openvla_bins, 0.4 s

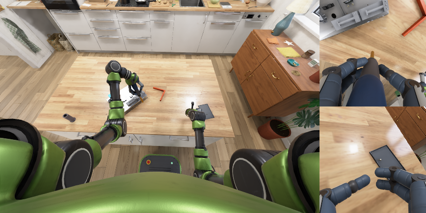R 305 31 906, 54 -14 83, 84 5 -54, 8, tips 0 -13 129, 12 12 131, -12 12 131. L -162 -109 796, 19 62 76, 93 -36 6, 18, tips 0 17 144, 12 -18 146, -12 -20 146. Base. Camera 876, 0 -50 -87

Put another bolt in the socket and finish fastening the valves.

170 128 137 103 120 218 15 128 128 128 128 128 128 128 128 128 63 118 133 136 93 107 8 128 128 128 128 128 128 128 128 128 128 128 128
